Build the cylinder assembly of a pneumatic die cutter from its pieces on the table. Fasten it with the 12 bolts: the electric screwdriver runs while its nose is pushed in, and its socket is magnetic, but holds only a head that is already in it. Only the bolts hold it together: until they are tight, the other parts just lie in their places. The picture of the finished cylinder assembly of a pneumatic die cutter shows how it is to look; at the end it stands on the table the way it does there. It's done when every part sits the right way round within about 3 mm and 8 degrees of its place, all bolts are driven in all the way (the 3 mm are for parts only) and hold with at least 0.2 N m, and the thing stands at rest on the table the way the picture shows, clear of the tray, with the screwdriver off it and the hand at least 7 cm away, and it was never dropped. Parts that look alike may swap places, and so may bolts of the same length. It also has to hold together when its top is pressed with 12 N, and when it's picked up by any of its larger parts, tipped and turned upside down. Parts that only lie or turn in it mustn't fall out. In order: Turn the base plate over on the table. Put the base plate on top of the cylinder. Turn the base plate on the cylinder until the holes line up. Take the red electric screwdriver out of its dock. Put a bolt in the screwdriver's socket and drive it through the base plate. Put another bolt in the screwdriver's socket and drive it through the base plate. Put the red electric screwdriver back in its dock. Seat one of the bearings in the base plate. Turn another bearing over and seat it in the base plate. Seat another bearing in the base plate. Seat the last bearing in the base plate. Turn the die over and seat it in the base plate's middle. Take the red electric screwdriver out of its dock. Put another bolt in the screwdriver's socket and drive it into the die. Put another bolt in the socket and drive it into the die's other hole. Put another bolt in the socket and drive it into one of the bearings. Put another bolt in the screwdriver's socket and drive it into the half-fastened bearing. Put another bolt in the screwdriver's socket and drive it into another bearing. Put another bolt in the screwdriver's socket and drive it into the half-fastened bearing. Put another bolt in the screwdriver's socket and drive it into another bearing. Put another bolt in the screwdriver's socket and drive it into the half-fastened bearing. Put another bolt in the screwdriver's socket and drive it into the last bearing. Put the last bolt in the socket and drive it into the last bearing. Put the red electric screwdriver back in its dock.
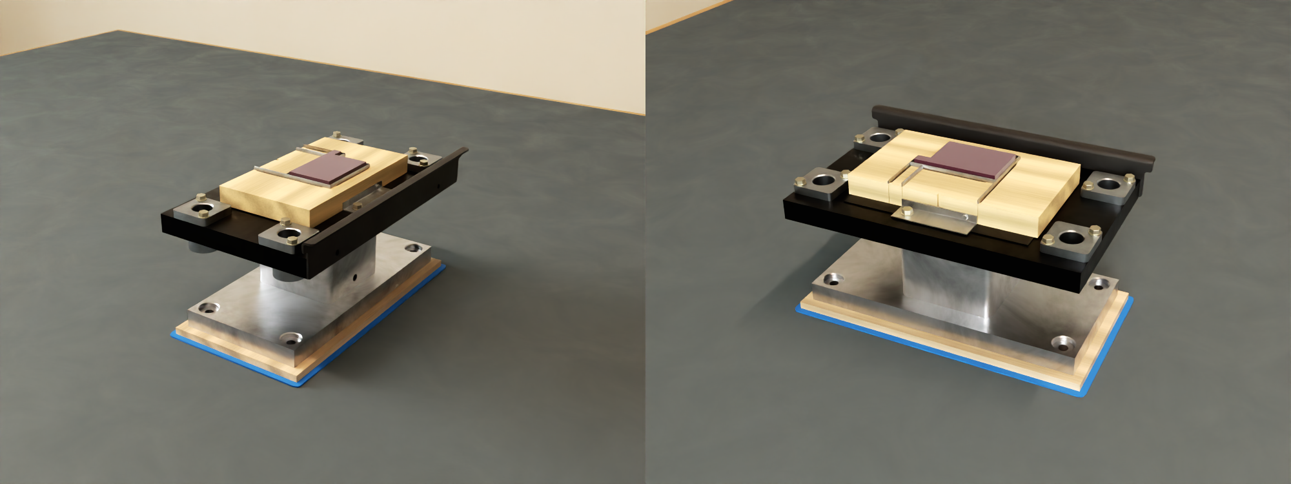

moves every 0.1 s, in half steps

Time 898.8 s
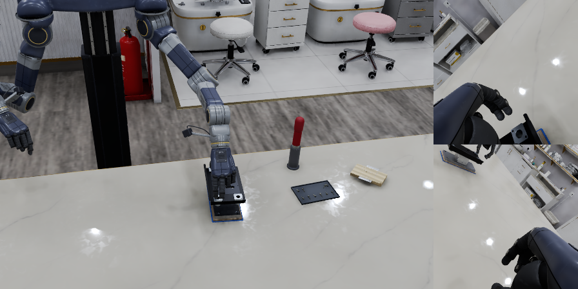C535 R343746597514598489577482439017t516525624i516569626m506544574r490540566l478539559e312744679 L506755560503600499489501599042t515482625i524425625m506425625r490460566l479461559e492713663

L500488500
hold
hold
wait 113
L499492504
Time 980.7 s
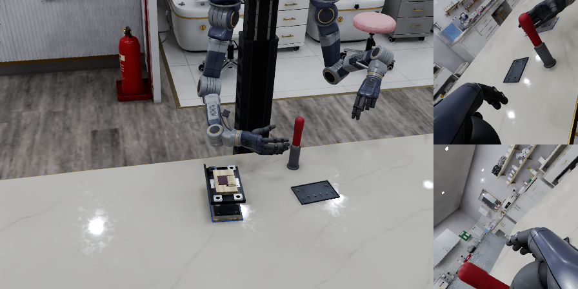C535 R562748630595491530529492405096t515488623i522606624m504606626r488606622l472602603e497747716 L645747670492598485548517586088t515505625i523402625m506402625r490460566l479461559e638745755

R508498506497500503500
R520496511496500504500
R535494518493500504500
R547492521492500506500e504504510
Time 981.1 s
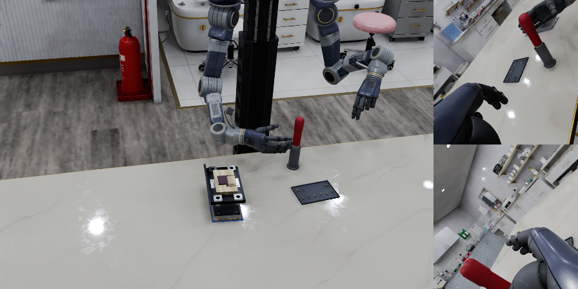C535 R566747632595494530529490405096t515488623i522606624m504606626r488606622l472602603e498747717 L645747670492598485548517586088t515505625i523402625m506402625r490460566l479461559e638745755

R549492521492500506500
R548494520493500504500
R552498521
R555498521499500501500
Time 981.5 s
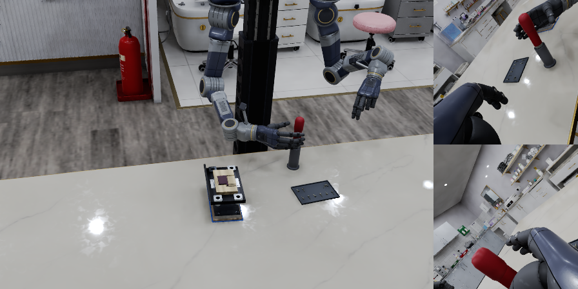C535 R578746636595499531530486406096t515488623i522606624m504606626r488606622l472602603e500748719 L645747670492598485548517586088t515505625i523402625m506402625r490460566l479461559e639745755

R554498520
R549498518
R541500516
R532500513
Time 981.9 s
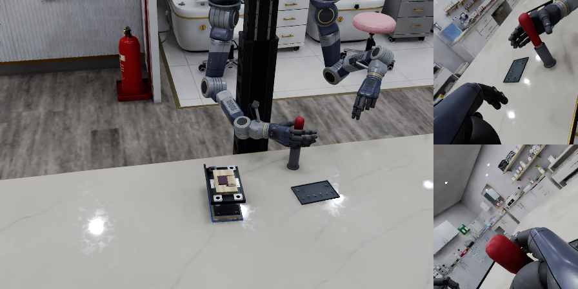C535 R589746640595499531530486406096t515488623i522606624m504606626r488606622l472602603e502748720 L645747670492598485548517586088t515505625i523402625m506402625r490460566l479461559e639745755

R524500510
R517498509
R508498506
hold
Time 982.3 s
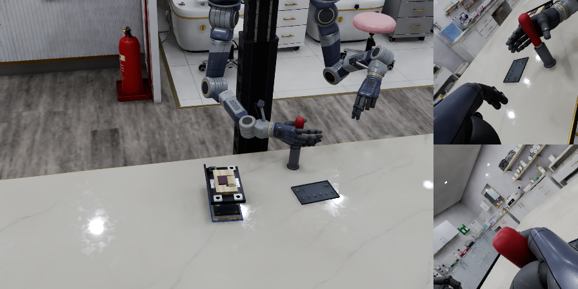C535 R593746641595499530530486406096t515488623i522606624m504606626r488606622l472602603e502748719 L645747670492598485548517586088t515505625i523402625m506402625r490460566l479461559e639745755

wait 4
R500500503
Rt500501500i500498501
Rt504513503i500476503m500487500r500496501l500502499
Rt512540502i499443488m501455489r500473500l501488505
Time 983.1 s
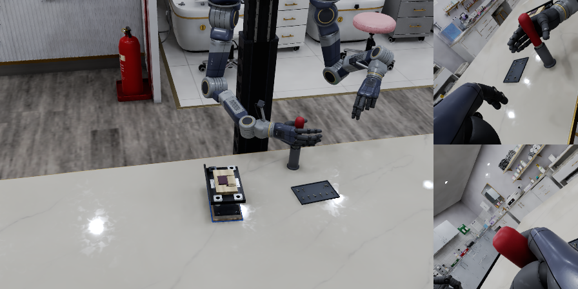C535 R593746641595499531530486406084t518495625i521590627m504598626r488604622l472603603e502748719 L645747670492598485548517586088t515505625i523402625m506402625r490460566l479461559e639745755

Rt514562490i499437457m501439463r501435474l504455502
Rt513557481i500465439m501451444r502438448l507434477
Rt508536481i501493454r501464442l505451450
Rt503516487i500503478m500496475r501494463l501481453
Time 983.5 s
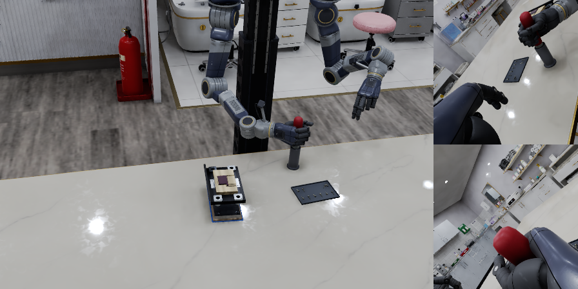C535 R593746641595499531531486406000t533556610i521538575m505538574r490535570l478536572e502748719 L645747670492598485548517586088t515505625i523402625m506402625r490460566l479461559e639745755

Rt501509493i500505487r500501485l499503469
Rt501507494i500507488m501502490r500504490
Rt501503497i500508488m501504492r500505491l499507482
Rt500503498i500509487m501505491r500506491l500508483
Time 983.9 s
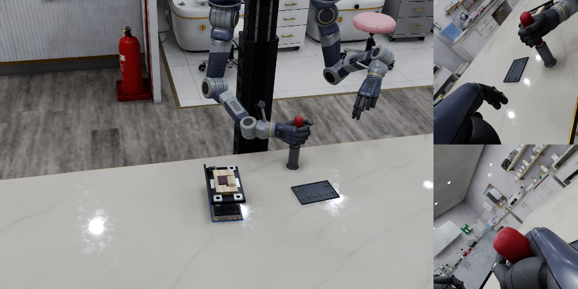C535 R594746641595498532531485406000t535560605i520536572m505536570r490532565l478534565e502748718 L645747670492598485548517586088t515505625i523402625m506402625r490460566l479461559e639745756

Rt500505497i500510486m500505491r500507490l500508483
R494502500i501511486m500506490r500508490
R494500500503504503500t500503498m500507490r500509490
R496494499504504501500t499503498l500509484
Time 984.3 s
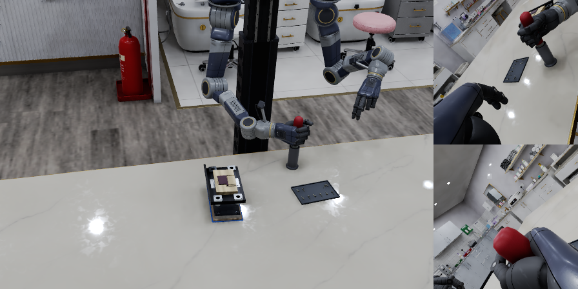C535 R594746641595497532531486406000t535561604i519535571m505536569r490532563l478533564e502748718 L645747670492598485548517586088t515505625i523402625m506402625r490460566l479461559e639745756

R497490497506504500500m501508490r500511490
R499480496508504497500m501509490l500509483
R500472494508504497500m501510489r500512491
R503464492507504499500
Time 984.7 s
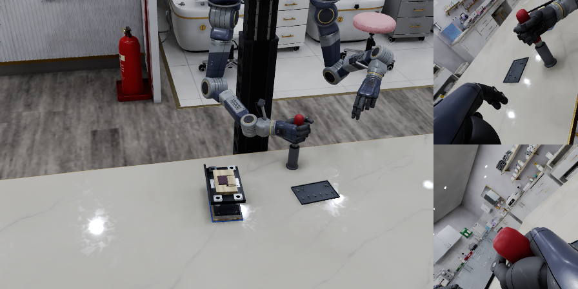C535 R594742640595493530529491405000t535561604i519535571m506536568r491532563l478532562e502748718 L645746670492598485548517586088t515505625i523402625m506402625r490460566l479461559e639745755

R503458492504502499500i501511486l501510483
R501448496e487496487
R499442501m500510489
R496438501l501509483
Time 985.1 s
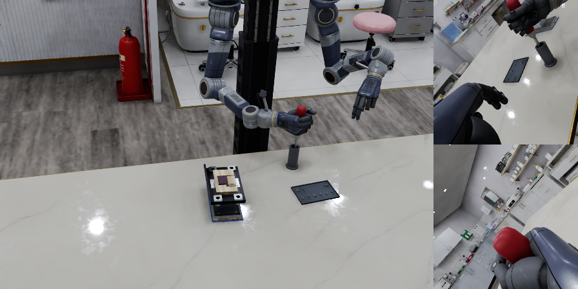C535 R594730639595491529529492405000t535561604i519535571m506536568r491532563l479532561e501747716 L645747670492598485548517586088t515505625i523402625m506402625r490460566l479461559e639745755

R496436504
R499432504i502511486
R499428504
R500430503
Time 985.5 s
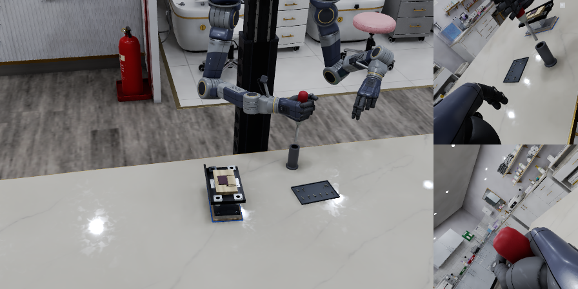C535 R594716639595492529529492405000t535561604i519535571m505536568r491532563l479531561e499746713 L645747670492598485548517586088t515505625i523402625m506402625r490460566l479461559e639745755

R501440504e482488470
R500456503l501509484
R497470503
R497484503
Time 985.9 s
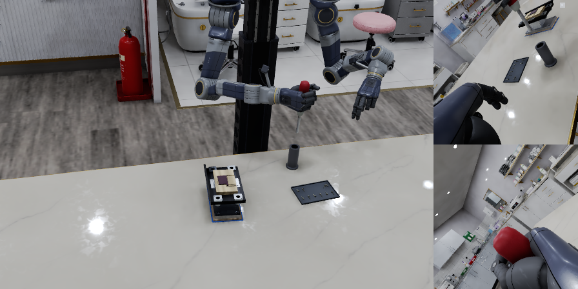C535 R595707640595491530529492405000t535561604i519535571m506536568r491532563l479531561e496744708 L645747670492598485548517586088t515505625i523402625m506402625r490460566l479461559e639745755

Rr499512492
hold
Ri502511486
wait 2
B503496500
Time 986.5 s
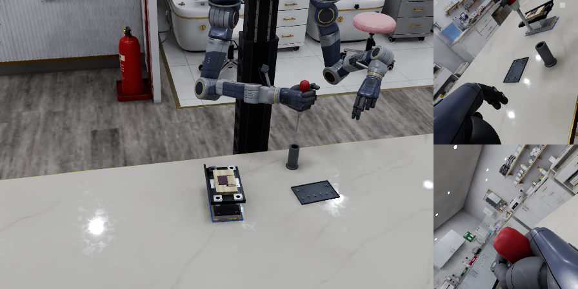C535 R595707639595491529529492405000t535561604i520535571m505536568r491532563l479531561e496744708 L645747670492598485548517586088t515505625i523402625m506402625r490460566l479461559e639745755

B508487500
Rl501509485 B515476500
B521467500
B527460500
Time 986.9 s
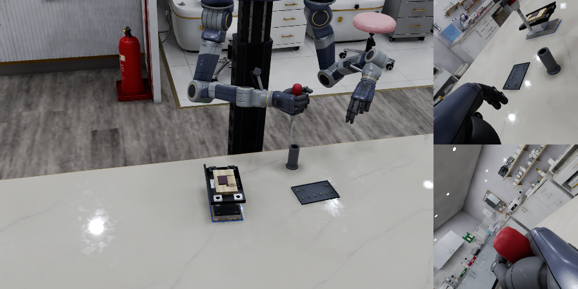C535 R585707630595491529529492405000t535561604i520535571m505536568r491532563l479531561e488744701 L635747661492598485548518586088t515505625i523402625m506402625r490460566l479461559e631745748

B531454500
B533449500
B534446501
B535446501
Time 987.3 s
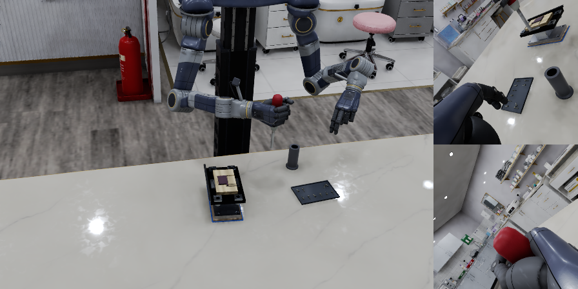C535 R566707611595491530529492405000t535561604i520535571m505536568r491532563l479531561e470744682 L616747642492598485548517586088t515505625i523402625m506402625r490460566l479461559e612745730

Rl500509485 B535447500
Ri502511485 B532450500
B529456500
B525463500
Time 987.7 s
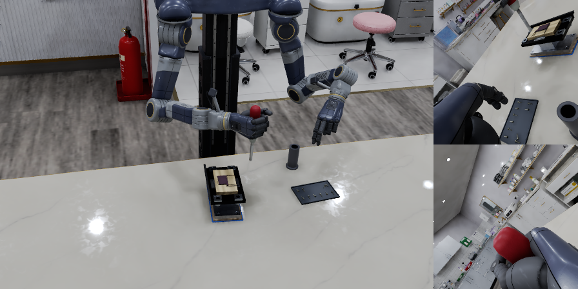C535 R547707593595491530529492405000t535561604i520535571m505536568r491532563l479531561e451744664 L598746624492599485548517586088t515505625i523402625m506402625r490460566l479461559e594745712

B519470500
Ri501511485 B513479500
B507490500
B504494503
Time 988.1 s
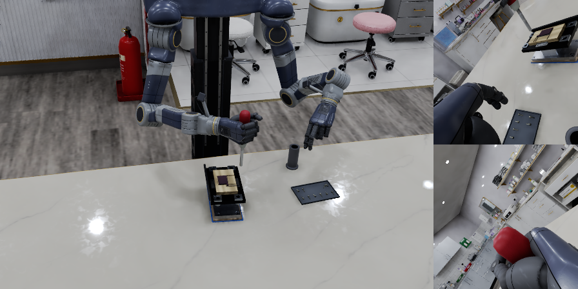C535 R541707587595491530529492405000t535561604i519535571m505536568r491532563l479531561e443745656 L591746618492599485548517586088t515505625i523402625m506402625r490460566l479461559e585745704

Rl500508486 B507486511
B515473521
B522461530
B527454536
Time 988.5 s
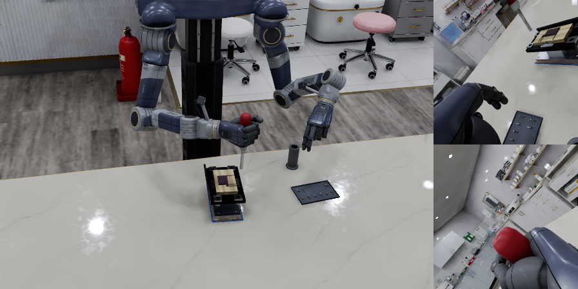C535 R539707581593492536536492407000t535561604i519535571m505536568r491532563l478531561e437744645 L587747616493598484541518589088t515505625i523402625m506402625r490460566l479461559e577745701

B529451538
B527454536
B522461531
B516471523
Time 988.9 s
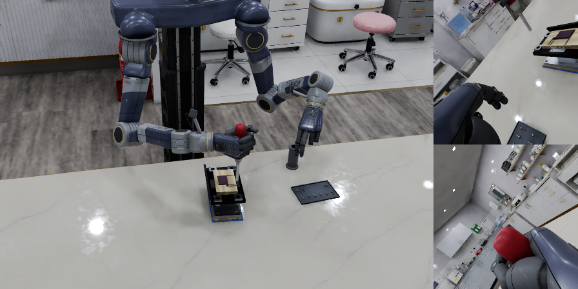C535 R535707569588491546545492411000t535561604i519535571m505536568r491532563l478531561e427744622 L579747609495599484532517593088t515505625i523402625m506402625r490460566l479461559e560745693

B509484513
hold
hold
hold
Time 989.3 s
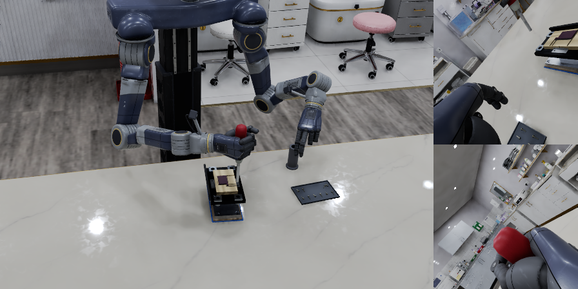C535 R536707569588492547546492412000t535561604i519535571m505536568r491532563l478531561e426744618 L579747609495598483531518594088t515505625i523402625m506402625r490460566l479461559e557745691

Rm500510490
hold
Rr499512492
Ri502511485
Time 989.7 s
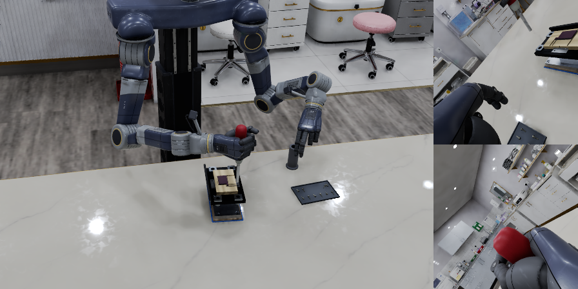C535 R536707569588491547546492412000t535561604i519535571m505536568r491532563l478531561e426744618 L579747608495599484531517594088t515505625i523402625m506402625r490460566l479461559e557745691

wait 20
Rm501510489
Ri502511485
hold
hold
hold
Rm500510489
hold
hold
hold
hold
hold
hold
hold
hold
Li500499500m500502500
Lt500502500i497497500m499521496
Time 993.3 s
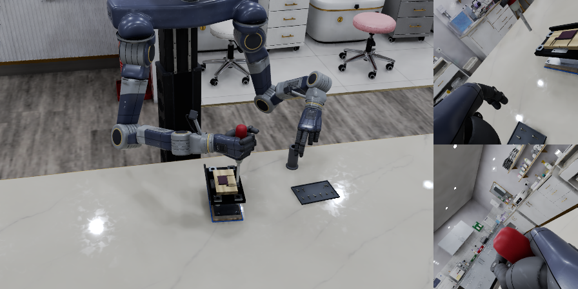C535 R536707569588491547546492412000t535561604i520535571m506536568r491532563l478531561e426744618 L579747609495598483531517594088t515505625i523401625m506402625r490460566l479461559e557745691

Lt500505499i494495499m499541481
Lt500507499i493494499m500548458
Li495496499m501532455
Lm501512471
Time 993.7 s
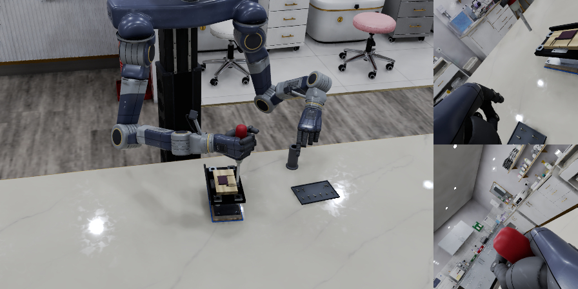C535 R536707569588491547546492412000t535561604i520535571m506536568r491532563l478531561e426744618 L579747609495598483531517594072t515511623i516394624m506454586r490460566l479461559e557745691

hold
Lm500500497
hold
hold
hold
hold
hold
Rr500512492
hold
Rl500509487
hold
hold
Rl500508486
Rr499512492
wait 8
Rm500510490
hold
Rl500507485
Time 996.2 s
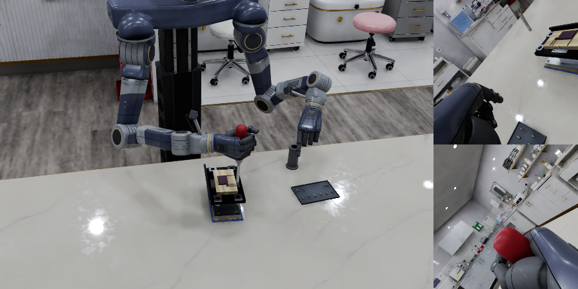C535 R536707569588491547546492412000t535561604i520535571m505536569r491532564l478531561e426744618 L579747609495598483531517594072t515512623i516395624m506456575r490460566l479461559e557745691

hold
hold
hold
Ri501511485
Rm500510489
hold
hold
hold
Rr499512491l501508485
hold
hold
Ri502511486
hold
hold
hold
Rr499512492
hold
Ri503511486l501508486
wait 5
Ri501511485l500508486
hold
Rm501510489 L500502500500502500500t500489502i499511502
L500512497501508499500t500484500i499517499
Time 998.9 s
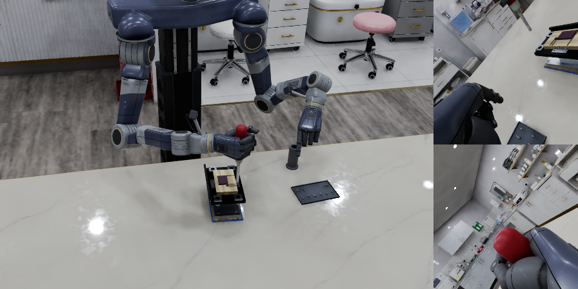C535 R536707569588491547546492412000t535561604i519535571m505536568r491532563l478531561e426744618 L579747608495598484531517593068t515510624i515397625m506456575r490460566l479461559e557745691

L503526492503516497500t500485498i500515497
L506542483506526497500t500489493i500512489
L509558477507534496500t501489486i501512484
L513570473508542494500t501490485i501511487
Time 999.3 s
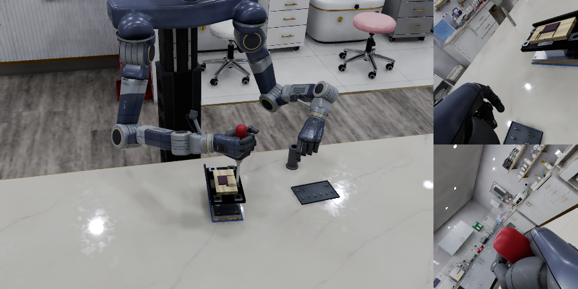C535 R536707569588491547546492412000t535561604i519535571m506536568r491532563l478531561e426744618 L581756605494599489548513587038t516490617i515419614m506456575r490460566l479461559e563743690

Rm500510489 L517576472508544494500t501489489i502509493
L516578470506544494500t501488495i501509499
L511574475506538494500t501490499i502512500
L507560482504528496500t501491500i501512500
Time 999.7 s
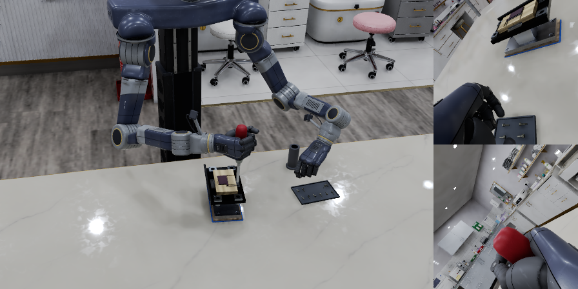C535 R536707569588491547546492412000t535561604i519535571m506536568r491532563l478531561e426744618 L584773599495600496574506567017t517476607i517432608m506456575r490460566l479461559e575737682

L504544490501518496500t501494500i501505500
L500526497t500496500i500505500
L500512500t500494500i500504500e506496500
L499504501t500498499i500502499
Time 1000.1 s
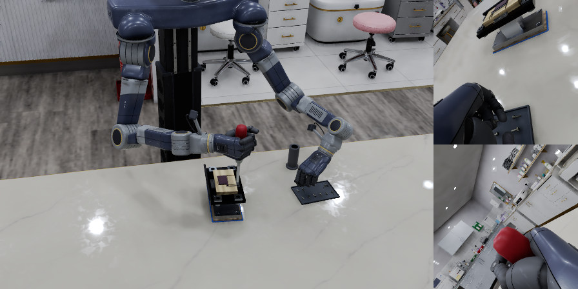C535 R536707569588491547546492412000t535561604i519535571m506536568r491532563l478531561e426744618 L585780597497600497579504561006t517469607i518440608m506456574r490460566l479461559e577735680

Lt500498498i501507497m500500498r500500499l500500499
Lt501492495i502512494m500500497r500500497l500500497
Lt501486492i503516491m500500497
Lt502487494i502510494m500500497r500500497l501500497
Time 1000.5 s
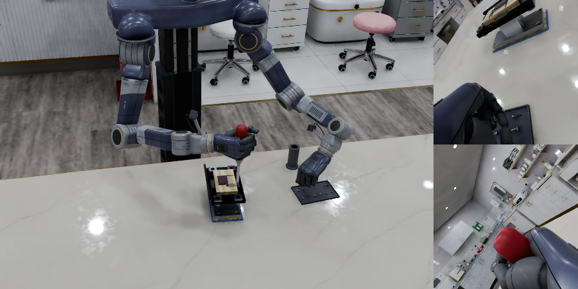C535 R536707569588491547546492412000t535561604i519535571m506536568r491532563l478531561e426744618 L585780597497600497579504561000t518462603i520450604m506456571r490460563l479460557e577735680

Lt501493497i501504497l501500499
Ri503511485 Lt500502501i499494501m500500501r500500501l500500501
Lt499515503i498482503m500500503r500500502l500500503
Lt498519504i497479504m500500504l500500504
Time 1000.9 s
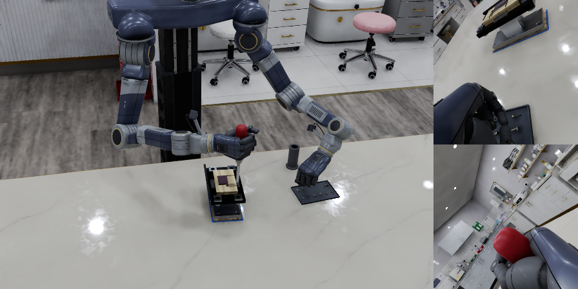C535 R536707569588491547546492412000t535561604i520535571m506536568r491532563l478531561e426744618 L585780597497600497579504561000t518464604i519443605m506456571r490460563l479461557e577735680

Rr500512492l501508487 Li497483503r500500502l500500502
Lt499508502r500500502
Ri501511485 Lt500503500
Lt500502499
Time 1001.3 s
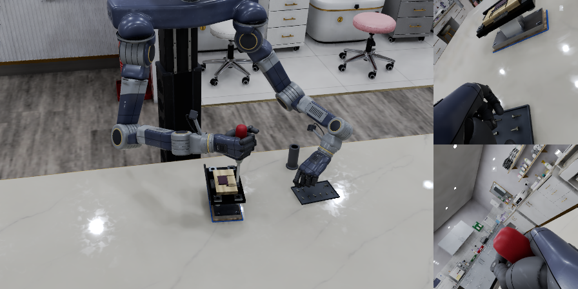C535 R536707569588491547546492412000t535561604i520535571m506536568r491532563l478531561e426744618 L585780597497600497579504561024t517480606i516426608m506456574r490460566l479461559e577735680

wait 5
Rr499512492
hold
hold
Lt501493500i501508500
Lt501489500i502512500
Li502512500
Rl500508487 Lt500492500i500506500
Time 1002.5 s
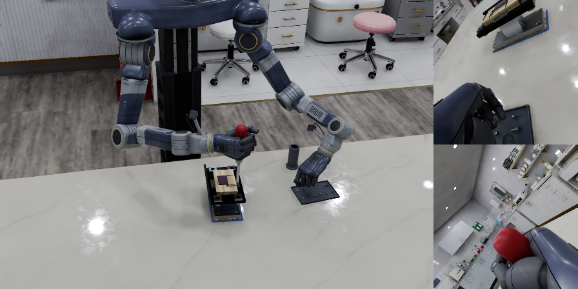C535 R536707569588491547546492412000t535561604i519535571m506536568r491532563l478531561e426744618 L585780597497600497579504561010t517472606i518437608m506456574r490460566l479461559e577735680

Lt500495500i500505500
Rm500510489 Lt500495500
Lt500503500i501503499
Rr499512491 Lt500499497i501508496m500500498r500500498l500500499
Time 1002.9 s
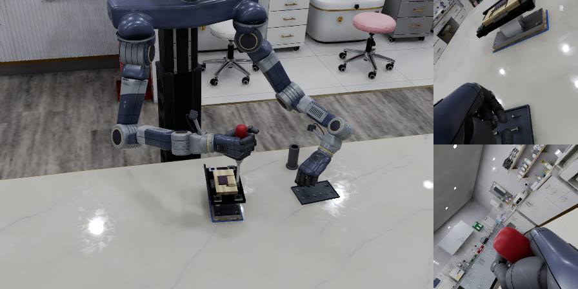C535 R536707569588491547546492412000t535561604i519535571m505536568r491532564l478531561e426744618 L585780597497600497579504561003t517466606i518441608m506456574r490460566l479461559e577735680

Lt501492495i502512493m500500497r500500497l500500497
Lt502486492i503514491m500500497r500500497
Lt502489495i502508495m500500497r500500497l501500497
Lt499503504i498492505m500500502r500500502l500500502
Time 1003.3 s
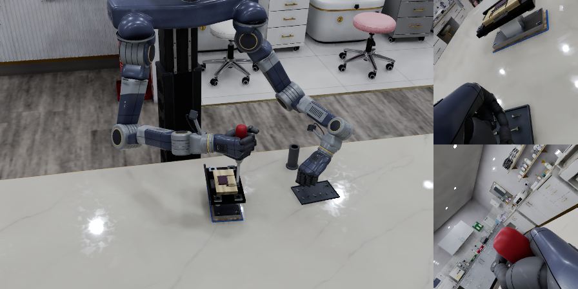C535 R536707569588491547546492412000t535561604i519535571m505536568r491532563l478531561e426744618 L585780597497600497579504561000t518461603i520450603m506456570r490460562l479461556e577735680

Ri503511485l500508486 Lm500501503r500500502l500500502
hold
Lm500500502r500500502l500500502
Li500499500
hold
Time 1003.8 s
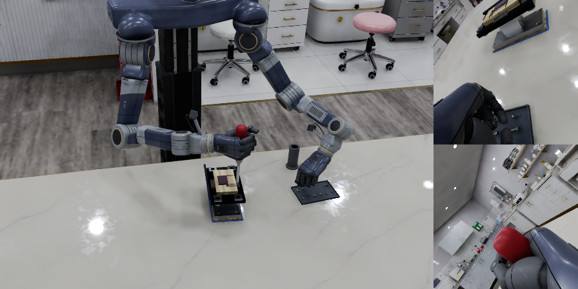C535 R536707569588491547546492412000t535561604i519535571m505536568r491532563l478531561e426744618 L585780597497600497579504561001t517465607i518442608m506457574r490460566l479461560e577735680

Ri501511485
Rl501508486
hold
hold
hold
Rr499512492
hold
hold
hold
hold
hold
hold
hold
Rl500508487
hold
hold
hold
Ri503511485
hold
hold
hold
hold
hold
Ri501511485
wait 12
Ri503510485l501508486
hold
hold
Rm501510489
hold
Rl499510486
hold
Ri501510485
Rm500510489
hold
Rl500510486
hold
hold
hold
hold
hold
hold
hold
hold
hold
hold
hold
L497500500
L499504499500496500500
L499508496500492500500
Rr499512491 L500510497500490500500
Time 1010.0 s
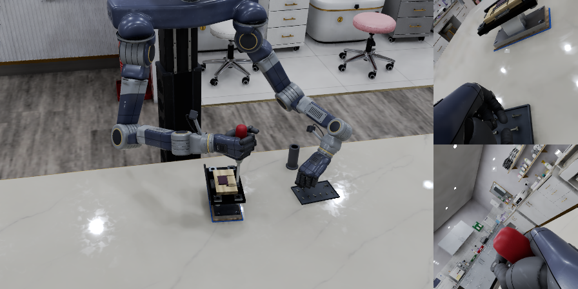C535 R536707569588491547546492412000t535561604i519535571m506536568r491532563l478531561e426744618 L585781596497600497577504564001t517465607i518442608m506457574r490460566l479461560e576736680

L499510499501490499500
Rm500510489 L497510500501490499500
L497510500499492499500
L499510499499492499500
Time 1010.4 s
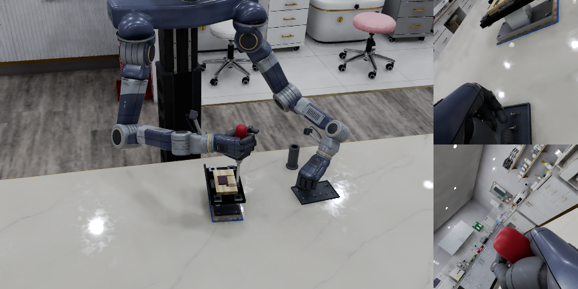C535 R536707569588491547546492412000t535561604i519535571m505536568r491532563l478531561e426744618 L585784596497600498572503569001t517465607i518442608m506457574r490460566l479461560e574737681

L499510499500490500500
Ri503510485 L499510501500492500500
L499508501500494500500
L500504500
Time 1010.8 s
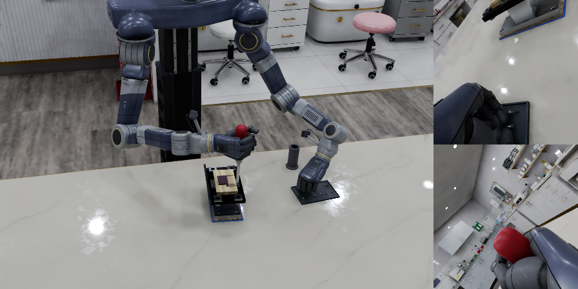C535 R536707569588491547546492412000t535561604i520535571m505536568r491532563l478531561e426744618 L585786596498600498568503573001t517465607i518442608m506457574r490460566l479461560e572738681

L499504501
L500504503
L499504504
Ri501511485r499512492 L499504501
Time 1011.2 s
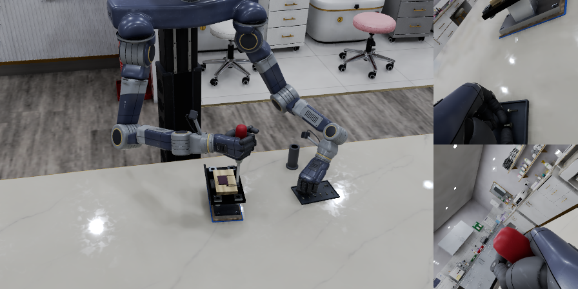C535 R536707569588491547546492412000t535561604i520535571m505536568r491532563l478531561e426744618 L585787596497600498568504573000t517464606i518442608m506457574r490460566l479461560e572739681

L499506501
L499498501t501500500
hold
hold
